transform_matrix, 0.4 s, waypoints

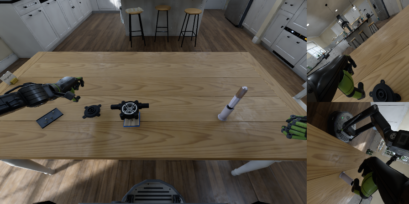R 360 -532 149, 72 44 -54, -65 70 -30, 10, tips 18 29 106, 18 65 108, 6 43 74, -10 41 66, -21 39 59. L 544 367 143, 34 -4 -94, -93 9 -34, 33, tips 16 -14 109, 16 -80 110, 6 -44 74, -10 -40 66, -22 -39 60. Base. Head 0 50. Camera 98 -1 595, 64 0 -77, 0 -100 0
right matrix: -0.243 -0.651 0.719 0.360 -0.569 0.696 0.438 -0.532 -0.786 -0.303 -0.539 0.149; gripper: 0.010; thumb: 0.018 0.029 0.106; index: 0.018 0.065 0.108; middle: 0.006 0.043 0.074; ring: -0.010 0.041 0.066; little: -0.021 0.039 0.059
left matrix: -0.101 -0.934 0.342 0.544 -0.995 0.094 -0.037 0.367 0.003 -0.344 -0.939 0.143; gripper: 0.033; thumb: 0.016 -0.014 0.109; index: 0.016 -0.080 0.110; middle: 0.006 -0.044 0.074; ring: -0.010 -0.040 0.066; little: -0.022 -0.039 0.060
base: 0.000 0.000 0.000
head: 0.000 0.871

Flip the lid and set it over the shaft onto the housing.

right matrix: -0.244 -0.653 0.717 0.360 -0.568 0.696 0.440 -0.532 -0.786 -0.300 -0.540 0.148; little: -0.021 0.040 0.059
left matrix: -0.073 -0.997 -0.001 0.525 -0.997 0.073 0.001 0.365 -0.001 0.001 -1.000 0.041; middle: 0.006 -0.044 0.075; ring: -0.010 -0.040 0.067; little: -0.021 -0.039 0.060
